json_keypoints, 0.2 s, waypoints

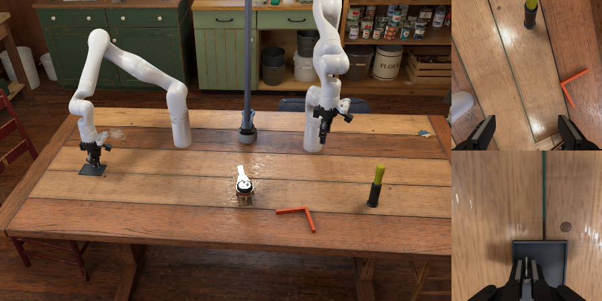R 291 -703 793, 0 0 -100, 100 -3 0, 10. L 369 341 1051, 0 0 -100, 96 -29 0, 81. Camera 1814 136 2060, -79 -11 -60, -11 99 -4
{"right": {"points": [290.7, -703.1, 912.7, 275.7, -702.7, 792.7, 305.8, -703.7, 792.7]}, "left": {"points": [368.6, 340.8, 1170.5, 417.0, 326.0, 1050.7, 320.9, 355.4, 1050.4]}}

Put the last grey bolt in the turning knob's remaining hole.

{"right": {"points": [294.3, -703.4, 912.7, 279.3, -703.1, 792.7, 309.4, -704.1, 792.7]}}
